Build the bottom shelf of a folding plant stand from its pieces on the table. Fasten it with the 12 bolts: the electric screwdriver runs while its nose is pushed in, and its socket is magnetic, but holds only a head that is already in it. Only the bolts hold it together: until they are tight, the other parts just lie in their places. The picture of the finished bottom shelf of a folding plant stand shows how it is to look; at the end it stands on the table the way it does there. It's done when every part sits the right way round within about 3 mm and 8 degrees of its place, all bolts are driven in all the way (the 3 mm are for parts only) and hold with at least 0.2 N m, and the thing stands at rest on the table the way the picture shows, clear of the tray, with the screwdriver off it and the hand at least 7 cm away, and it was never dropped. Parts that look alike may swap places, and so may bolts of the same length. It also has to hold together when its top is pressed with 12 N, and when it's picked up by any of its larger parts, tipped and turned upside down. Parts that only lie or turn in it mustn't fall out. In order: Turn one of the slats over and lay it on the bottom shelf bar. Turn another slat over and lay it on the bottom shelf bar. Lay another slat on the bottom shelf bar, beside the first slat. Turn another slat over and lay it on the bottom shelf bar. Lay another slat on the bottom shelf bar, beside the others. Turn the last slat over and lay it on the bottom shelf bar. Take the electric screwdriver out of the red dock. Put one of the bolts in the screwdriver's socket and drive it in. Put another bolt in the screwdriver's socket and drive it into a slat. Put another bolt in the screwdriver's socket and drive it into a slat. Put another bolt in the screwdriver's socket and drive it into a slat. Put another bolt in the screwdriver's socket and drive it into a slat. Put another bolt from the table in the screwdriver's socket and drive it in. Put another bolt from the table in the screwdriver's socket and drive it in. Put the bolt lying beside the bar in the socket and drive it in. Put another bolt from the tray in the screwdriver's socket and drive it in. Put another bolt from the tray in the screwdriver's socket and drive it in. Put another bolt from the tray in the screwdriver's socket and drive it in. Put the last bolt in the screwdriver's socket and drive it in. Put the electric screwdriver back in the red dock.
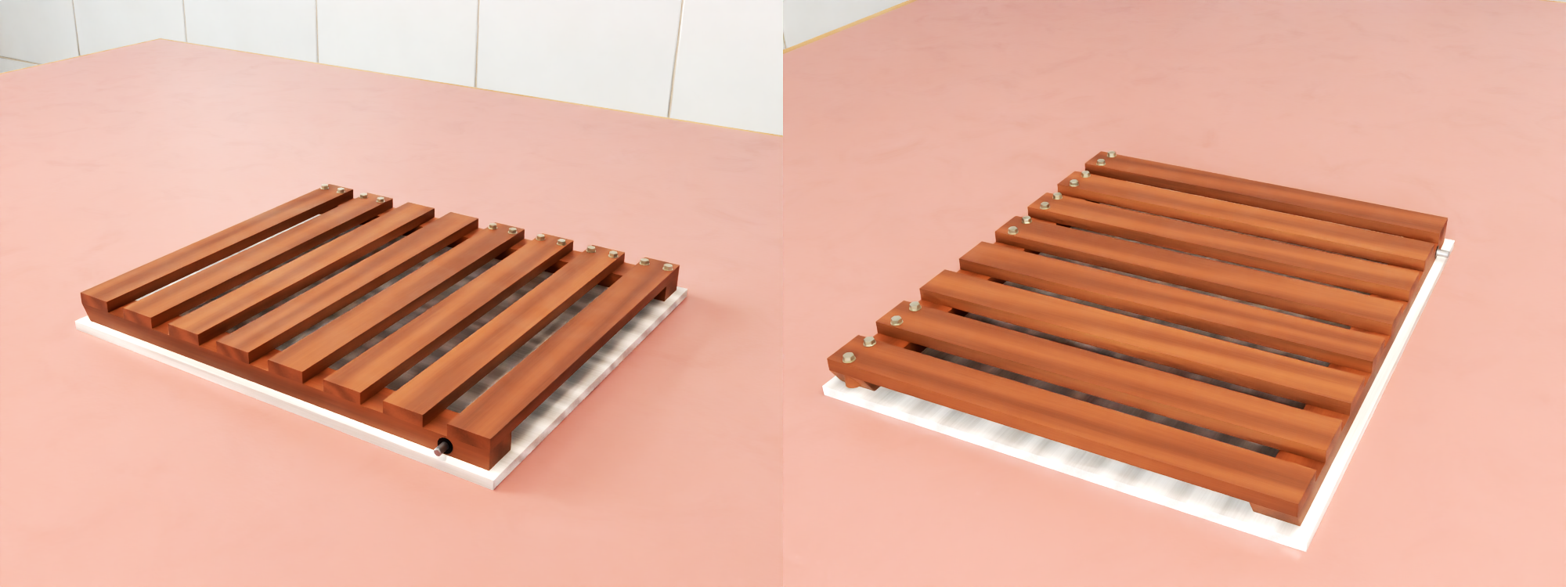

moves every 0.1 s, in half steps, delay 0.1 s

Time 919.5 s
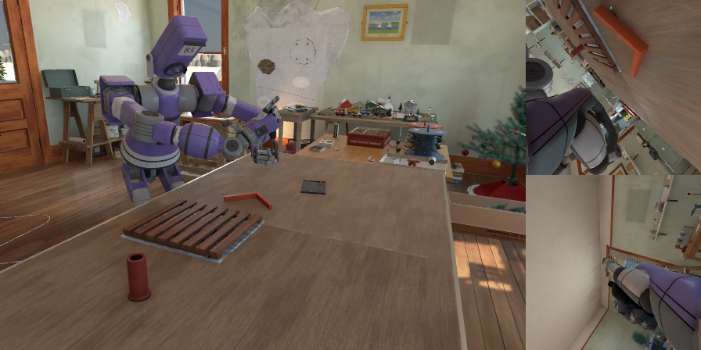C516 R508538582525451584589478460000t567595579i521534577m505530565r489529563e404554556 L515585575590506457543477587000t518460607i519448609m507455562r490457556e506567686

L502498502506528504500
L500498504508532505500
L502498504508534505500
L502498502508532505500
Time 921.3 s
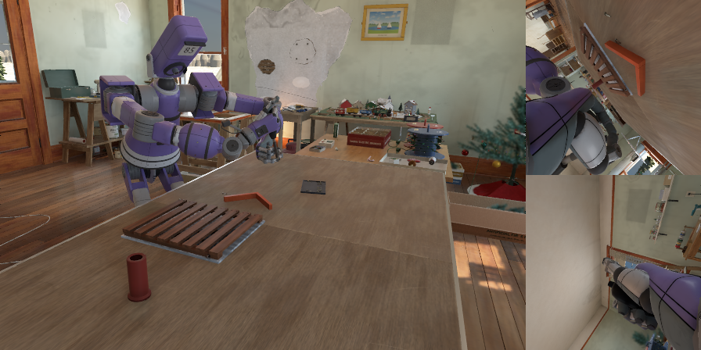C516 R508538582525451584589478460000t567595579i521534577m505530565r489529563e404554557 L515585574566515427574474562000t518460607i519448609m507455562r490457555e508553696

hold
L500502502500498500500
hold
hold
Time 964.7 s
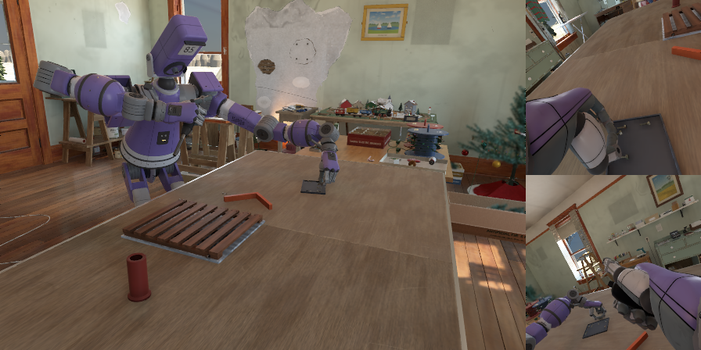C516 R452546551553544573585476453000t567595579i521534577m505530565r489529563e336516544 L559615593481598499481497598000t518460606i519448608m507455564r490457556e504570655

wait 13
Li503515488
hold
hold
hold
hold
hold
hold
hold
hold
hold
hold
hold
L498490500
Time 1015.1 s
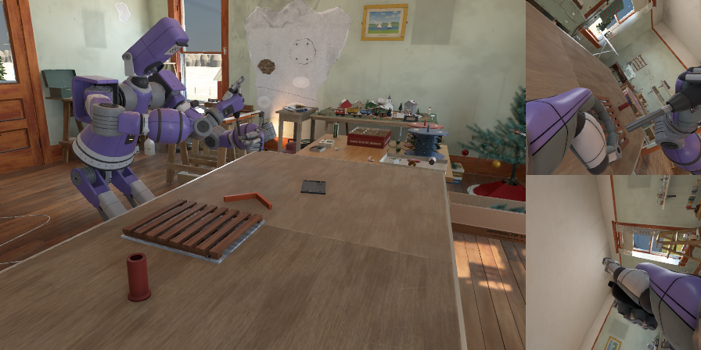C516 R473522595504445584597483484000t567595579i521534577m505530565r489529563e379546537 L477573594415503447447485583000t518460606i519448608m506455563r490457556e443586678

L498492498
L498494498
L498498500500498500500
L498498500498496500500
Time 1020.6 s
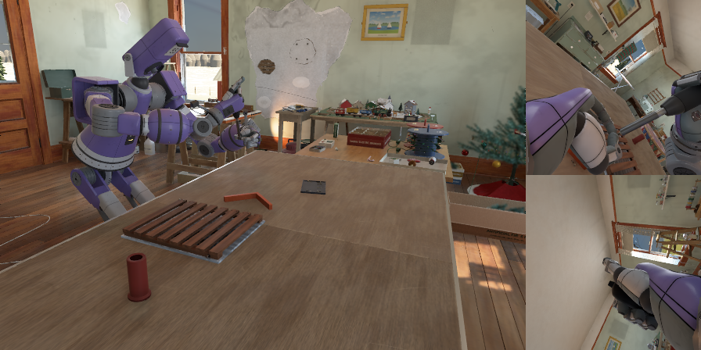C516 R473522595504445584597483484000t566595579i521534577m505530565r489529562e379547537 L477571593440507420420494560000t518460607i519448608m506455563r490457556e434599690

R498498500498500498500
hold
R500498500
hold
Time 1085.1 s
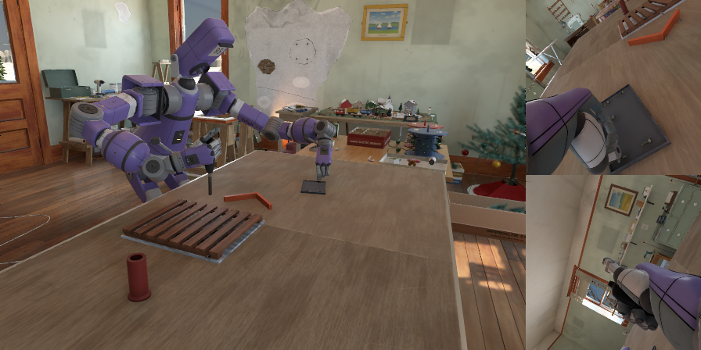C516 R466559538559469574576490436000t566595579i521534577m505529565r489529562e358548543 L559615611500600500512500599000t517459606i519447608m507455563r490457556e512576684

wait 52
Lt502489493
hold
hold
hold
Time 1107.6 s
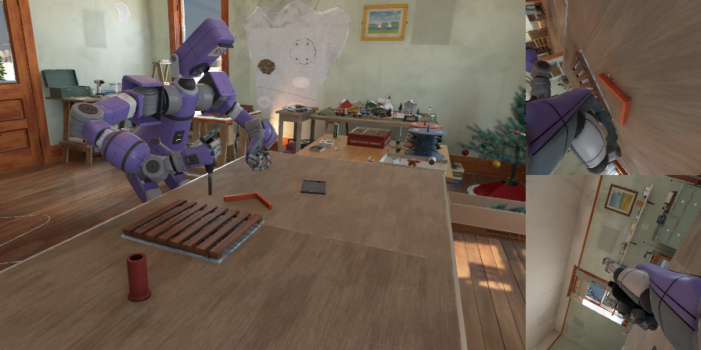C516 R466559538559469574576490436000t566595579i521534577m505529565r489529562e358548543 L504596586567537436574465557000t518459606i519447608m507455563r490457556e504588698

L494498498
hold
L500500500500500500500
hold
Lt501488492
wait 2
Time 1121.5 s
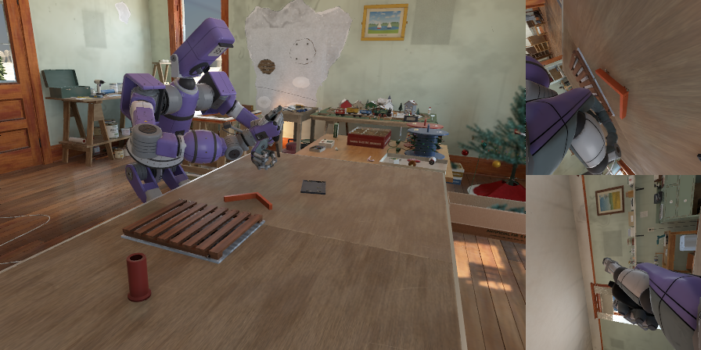C516 R515539579550434556576502435000t566595579i521534577m505529564r489529562e405564547 L512594586567535434574463556000t517459606i519447608m507455563r490457556e507584700

L522478498
L506480494500498498500
L498486494498492496500
L496492496498488496500
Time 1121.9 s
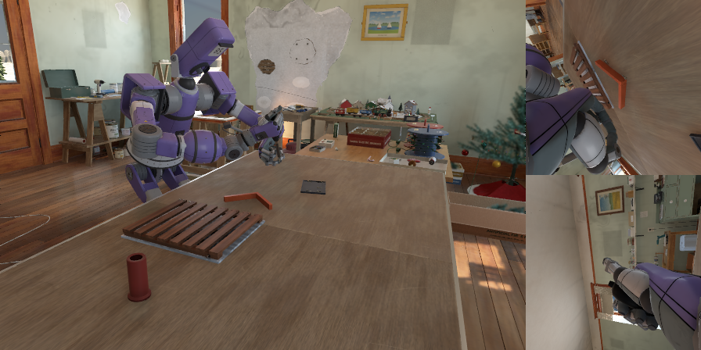C516 R515539579550434556576502435000t566595579i521534577m505529564r489529562e405564547 L517590586567534434574464557000t517459606i519447608m507455563r490457556e509581700

L498494498498488496500
L498494498498490496500
L498496500498496498500
L500496500
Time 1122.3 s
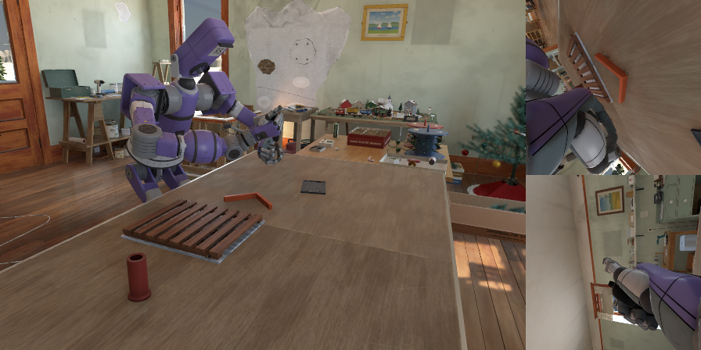C516 R515539578550434556576502435000t566595579i521534577m505529564r489529562e405564547 L517588585573531439568463563000t517459606i519447608m507455563r490457556e507584697

L500496500500502500500
hold
L500500500500502502500
hold
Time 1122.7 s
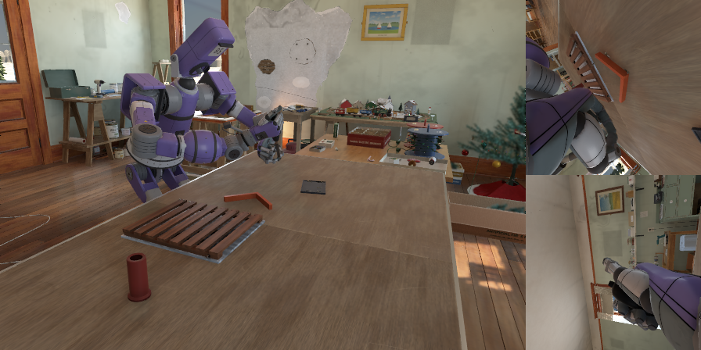C516 R515539578550434556576502435000t566595579i521534577m505529564r489529562e405564547 L517587585573531439569463562000t517459606i519447608m507455563r490457556e508583697

hold
hold
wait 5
L500498498500502500500
hold
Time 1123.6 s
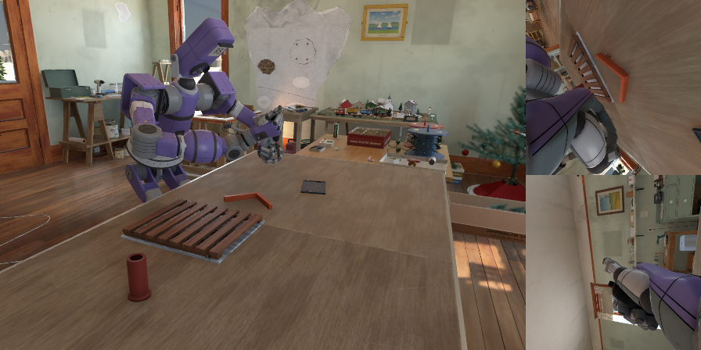C516 R515539578550434556576502435000t566595579i521534577m505529564r489529562e405564547 L517587585572532438569463562000t517459606i519447608m507455563r490457556e508583697

hold
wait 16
L500498500
L498498500502502500500
L498496498
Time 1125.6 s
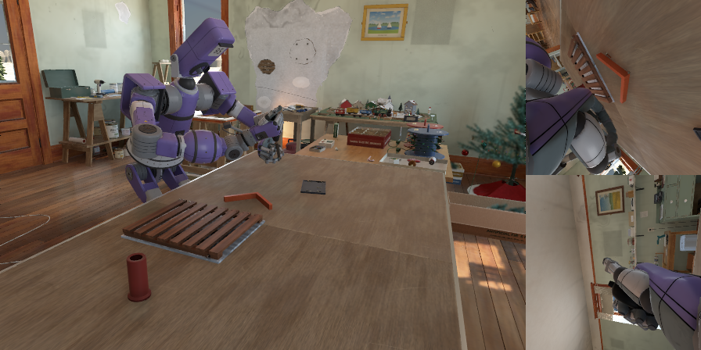C516 R515539578550434556576502435000t566595579i521534577m505529565r489529562e405564547 L517587585571532438570463561000t517459606i519447608m507455563r490457556e508583697

hold
L500498500
hold
R500500500502500500500
hold
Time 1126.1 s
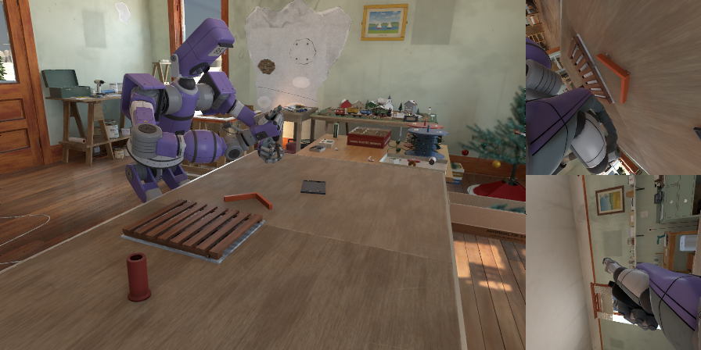C516 R515539578550434556576502435000t566595579i521534577m505529565r489529562e405564547 L517587585571532437570463561000t517459606i519447608m507455563r490457556e508582697

hold
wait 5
L498500500500502502500
L496500500
L496500498
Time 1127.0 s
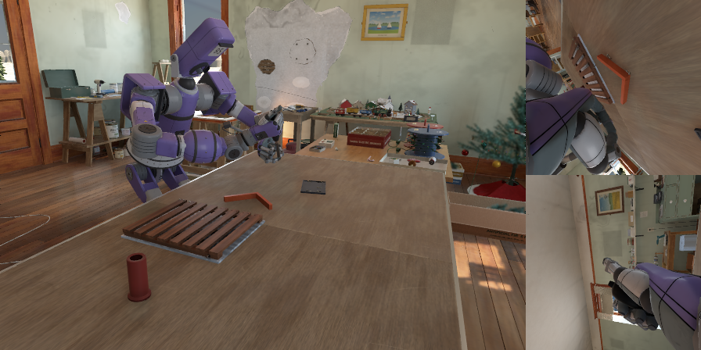C516 R515539578550434556576502435000t566595579i521534577m505529564r489529562e405564547 L517587585570533437571464560000t517459606i519447608m507455563r490457556e508582697

L498500496500502500500
R500500502 L502500496
L506498498
L506498500500502500500
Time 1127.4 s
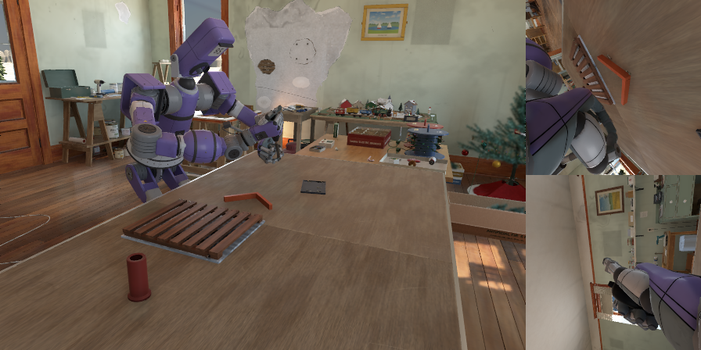C516 R515539578550434556576502434000t566595579i521534577m505529564r489529561e404564546 L516587584570533436572464559000t517459606i519447608m507455563r490457556e509582697

L504498502
L502496504
L500498506502500502500
L498498506
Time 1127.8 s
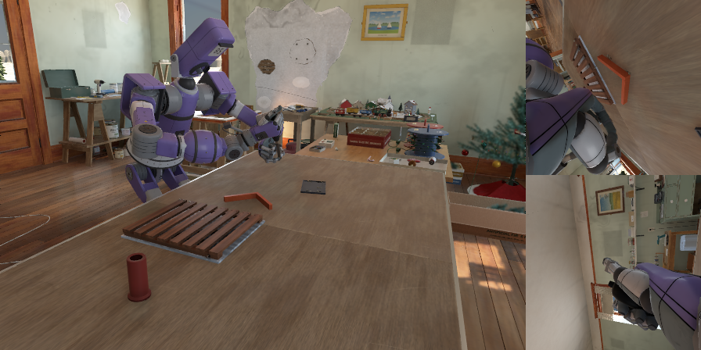C516 R515539579550434556576502435000t566595579i521534577m505529564r489529562e405564547 L517587585569533435572464559000t517459606i519447608m507455563r490457556e509581698

L496498504500502500500
L496500502500502500500
L496502498
L498502496
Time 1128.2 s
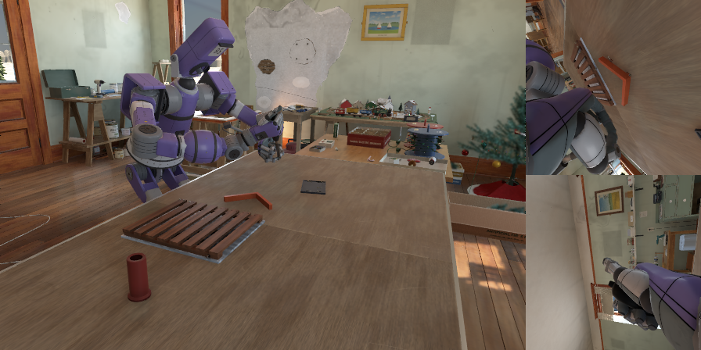C516 R515539579550433555576503435000t566595579i521534577m505529564r489529562e405564547 L517587585568534435573464558000t517459606i519447608m507455563r490457556e509581699

L500502496500502502500
L502502496
L504500498500502500500
L502500500
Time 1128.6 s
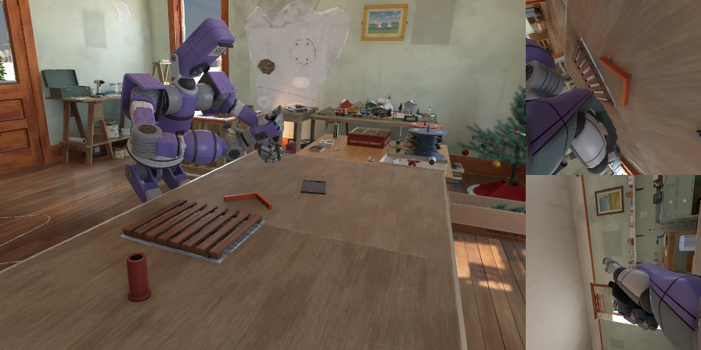C516 R515539578550434556576502434000t566595579i521534577m505529564r489529561e405564547 L517587585567534434574465557000t517459606i519447608m507455563r490457556e509581698

L500500502
L500500502502502500500
hold
L500500500500500500500
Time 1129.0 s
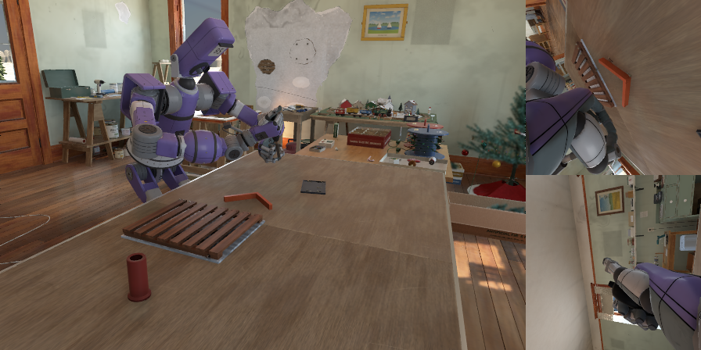C516 R515539579550434556576502435000t566595579i521534577m505529564r489529561e405564547 L517587585566534434575464556000t517459606i519447608m507455563r490457556e510580698

hold
hold
hold
Lt502488493
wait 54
Li503513490
hold
hold
hold
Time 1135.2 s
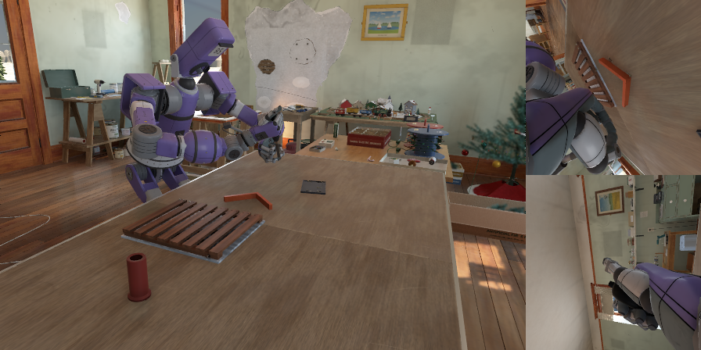C516 R515539578550433555576502435000t566595579i521534577m505529564r489529561e405564547 L517587585566535434575464556000t517459606i519447608m507455563r490457556e510580698

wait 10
Lt502489494i503512491
Lt502491495i502510492
Lt501494497i501507495
Lt500499499i500502499
R500498500 Lt500501500i500499500
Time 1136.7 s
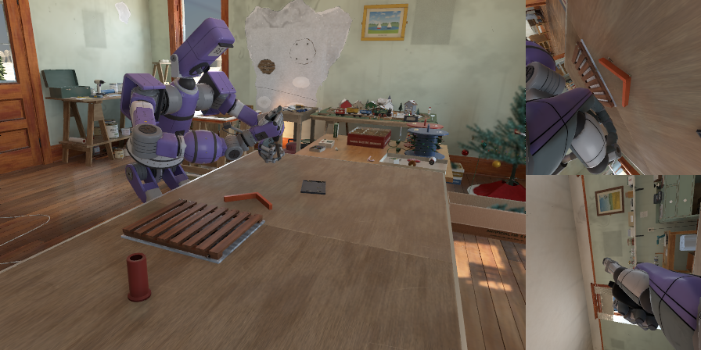C516 R515539578550433555576502435000t566595579i521534577m505529564r489529561e405564547 L517587585566535434575464556000t517459606i519447608m507455563r490457556e510580698

Lt500502500i500498500
Lt500502500i500497500
Lt500503500i499497500
Lt500505500i499495500m500501503r500501502
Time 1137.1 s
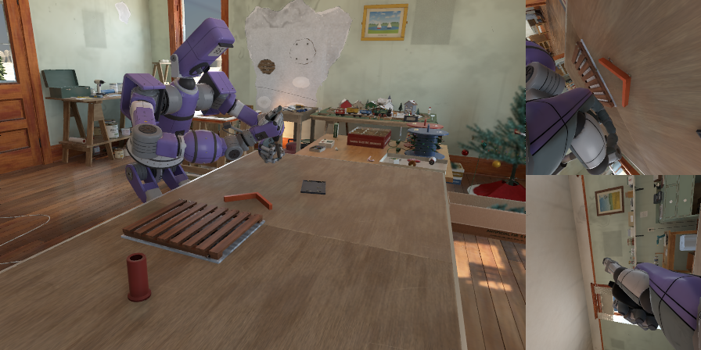C516 R515539578550433555576502435000t566595579i521534577m505529564r489529561e405564547 L517587585566535434575464556000t517461606i519445608m507455563r490457556e510580698

Lm500500506r500502506
Lm500500506r500503507
Lm500500506r500502506
R500496498 L498498502m500500502r500501505
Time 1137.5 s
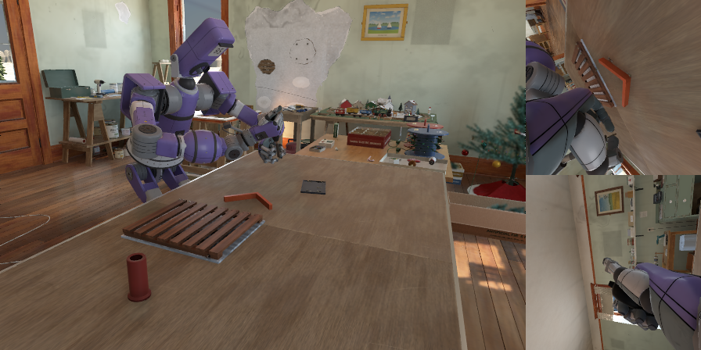C516 R515539578550433555576502435000t566595579i521534577m505529564r489529561e405564547 L517587585566535434575464556002t517465606i518440608m507456568r490459561e510580698

R496486494 L489492511m500500502
R493472487 L480488523500500502500t500499500i500501500m500500504
R489458481e485474487 L477488534502496504500t501496498i501503498m500500503r500499500
R482456475498506502500 L485492537503492510500t501494497i501506497m500500498r500500497
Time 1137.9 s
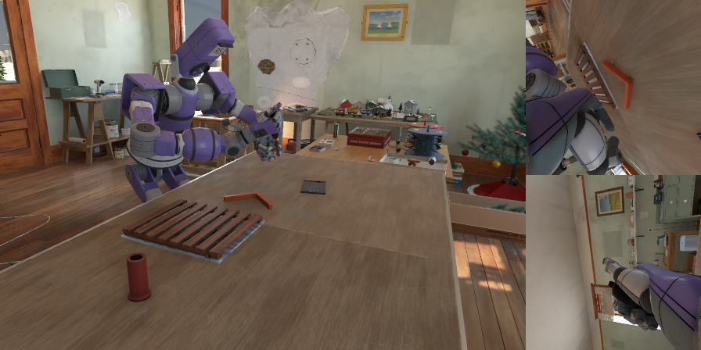C516 R514535576550433555576503435000t566595579i521534577m505529564r489529561e403563546 L514585588566535434575465556002t517465606i518440608m507456573r490460566e510580700

R465476465496518506500 L512502529507486519500t501494497m500500497
R451500462493526508500e443488484 L535512519510480527500m500500497r500500497
R443516461493532510500 L545514518512478529500t499504502i499497502m499500500r500500499
R444522466495532510500 L543514517510478529500t499504503m500500502r500500503
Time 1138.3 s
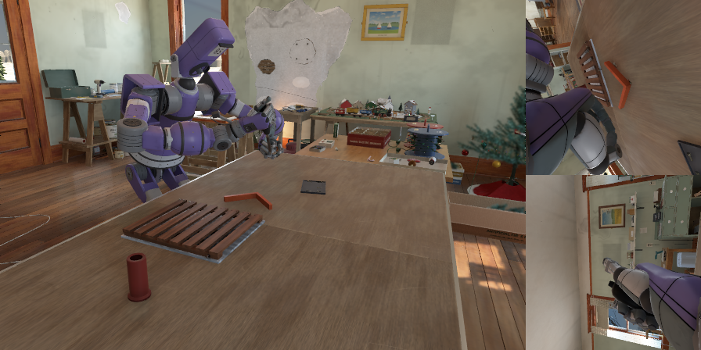C516 R507532570559437551567503426000t566595579i521534577m505529564r489529561e395559542 L516586594567546442573472562000t518460603i519446605m507456570r490460563e510579704

R444524468495534512500 L547514520510476529500m500500502
R446522468493532510500e452490496 L547514518510478529500m500500502r500500503
R446524468493532510500 L547514518510478529500m500500502
R444524466493534510500 L549516518512478529500
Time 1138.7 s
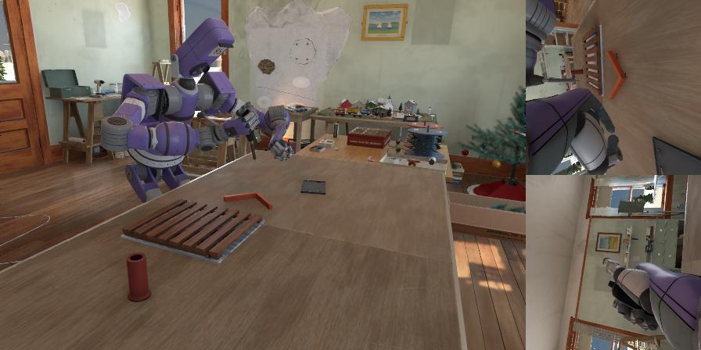C516 R496537562574444537547504412000t566595579i521534577m505529564r489529561e383558541 L526590598563564457567482572000t517463606i518442608m507456572r490460565e511577704

R446524468495532512500 L547514518512478529500m500500502
R446524468493532510500 L547514520510478529500
R446524468493534510500 L547516520510478529500
R446524468493534510500 L549516520510478529500
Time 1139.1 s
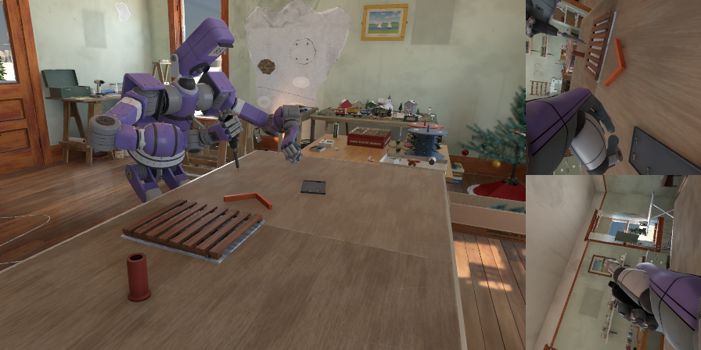C516 R483544553586452517521502402000t566595579i521534577m505529564r489529561e373557541 L537595604551582474556490582000t517464606i518442608m506456574r490460566e512575702

R446524468495532510500e470494504 L547516518510478529500
R446526466495532510500 L547516518512478527500
R448524466493532510500 L549516520512478527500
R450524466493532510500 L549516520510478529500
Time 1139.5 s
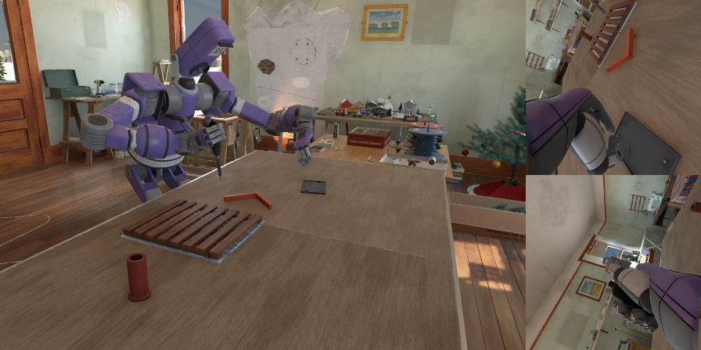C516 R472549545591460497497499400000t566595579i521534577m505529564r489529561e366557542 L547598608536593489544494590000t517464606i518442608m506456574r490460566e514573698

R448522466493534510500 L551516518510476529500
R450524468495532510500 L551518518510478527500
R456528471495530510500 L551520518510478527500
R464534475495526508500 L549526516510478527500
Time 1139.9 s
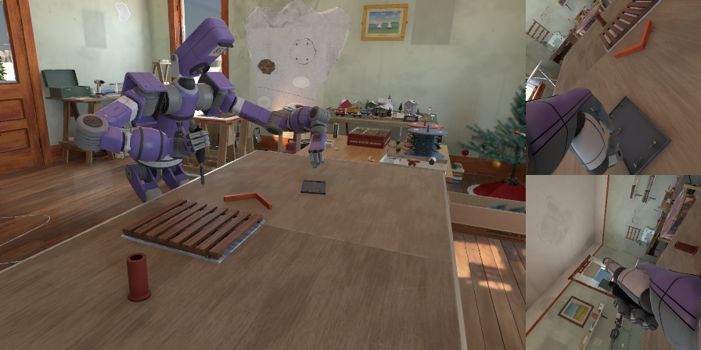C516 R461555537591466477473493404000t566595579i521534577m505529564r489529561e361558544 L557603613515599500529496596000t517464606i518442608m506456574r490460566e515570692

R477538486498516506500e504508500 L537538511508484521500
R490538495498508502500 L523546508505490512500
R496532498 L510542507
R498526498 L504532504502498500500
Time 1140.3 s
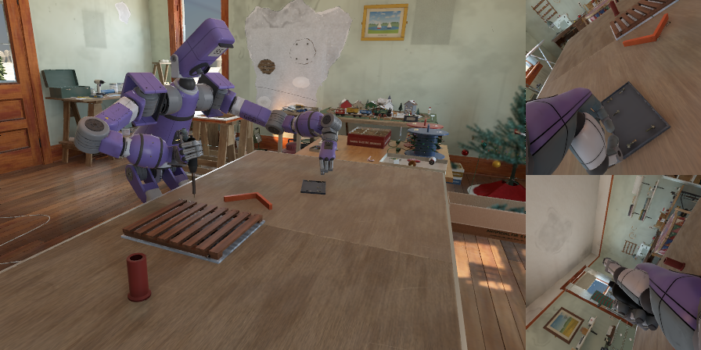C516 R456563534589468468463490407000t566595579i521534577m505529564r489529561e361560544 L563611615501600506520494598000t517464606i518442608m506456574r490460566e516568683

R500514500502500502500 L500518502
hold
hold
hold
R500498500
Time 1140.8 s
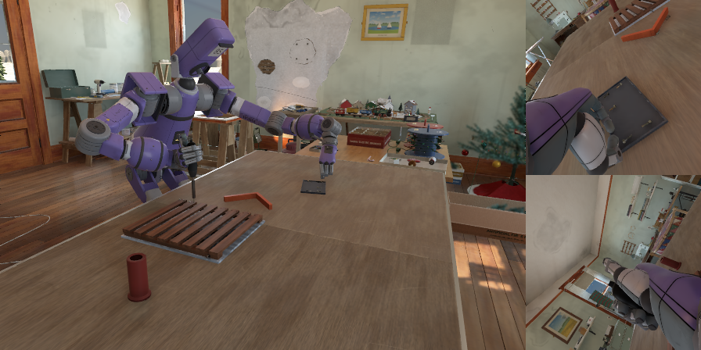C516 R456566534589468468463491407000t566595579i521534577m505529564r489529561e362562545 L563614615501600506519494598000t517464606i518442608m506456574r490460566e515569683

hold
hold
hold
hold
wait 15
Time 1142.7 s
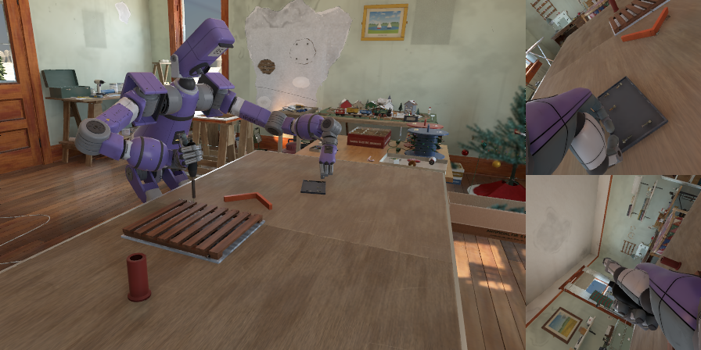C516 R456566534589468468463491407000t566595579i521534577m505529564r489529561e362561545 L563614616501600506519494598000t517464606i518442608m506456574r490460566e515569683

hold
hold
hold
hold
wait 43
